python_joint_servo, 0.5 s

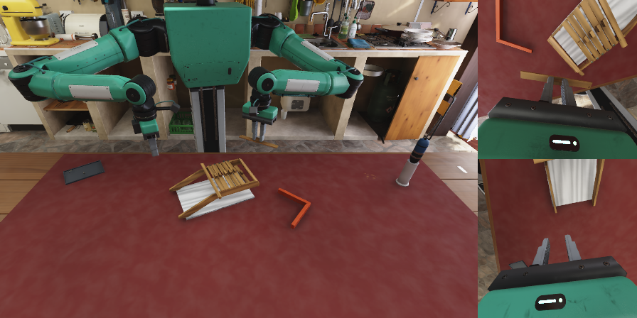R joints 67 60 -75 127 -102 93 -34, 444 -262 217, -1 0 -100, 99 17 -1, 32. L joints 67 35 -76 121 -105 100 39, 455 105 218, 0 0 -100, -69 -73 0, 17. Torso joints 694. Base. Camera 1194 -165 700, -77 21 -60, 25 97 1
right.servo_j([1.173, 1.054, -1.317, 2.225, -1.783, 1.616, -0.599])
right.gripper.move(0.032)
left.servo_j([1.176, 0.613, -1.323, 2.116, -1.839, 1.752, 0.683])
left.gripper.move(0.017)
torso.move(0.694)
base.move(0.000, 0.000, 0.000)

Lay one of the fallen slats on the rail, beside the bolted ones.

right.servo_j([1.173, 1.055, -1.317, 2.226, -1.783, 1.615, -0.599])
left.servo_j([1.150, 0.452, -1.462, 1.957, -1.951, 1.638, 0.166])
left.gripper.move(0.008)
